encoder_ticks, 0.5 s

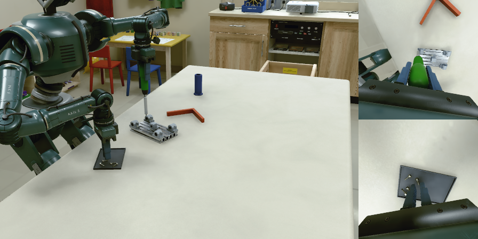R joints 38 51 -55 120 59 -97 10, 363 -216 30, 0 0 -100, -74 67 0, 12. L joints 98 43 -87 125 99 -94 -37, 348 131 217, 0 0 -100, 87 -50 0, 36. Torso joints 356. Base. Camera 1052 -1245 682, -34 85 -39, 93 37 -1
2479,2626,1419,3413,2723,946,2158,12,3157,2532,1060,3469,3174,983,1626,36,356,0,0,2048

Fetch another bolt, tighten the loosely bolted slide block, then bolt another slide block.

2465,2623,1409,3398,2703,968,2150,12,3150,2535,1057,3472,3165,990,1626,26,356,0,0,2048
